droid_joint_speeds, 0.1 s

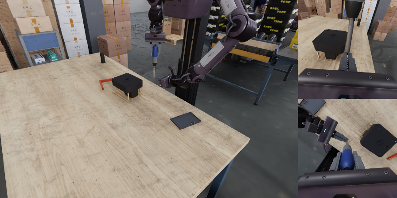R joints 97 1 -109 108 -70 0 151, 321 57 1068, 0 0 -100, 71 -71 0, 30. L joints 37 51 -110 87 18 35 -142, 320 69 903, 16 -95 -28, -99 -17 0, 2. Torso joints 922. Base. Camera 962 785 1394, -53 -64 -55, -78 63 1

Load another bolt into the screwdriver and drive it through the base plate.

[0.03, 0.02, -0.03, 0.01, 0.05, 0.03, -0.32, 1.00, -0.13, -0.08, 0.08, -0.15, 0.16, 0.15, 0.06, 1.00, 0.001, 0.000, 0.000, 0.00]
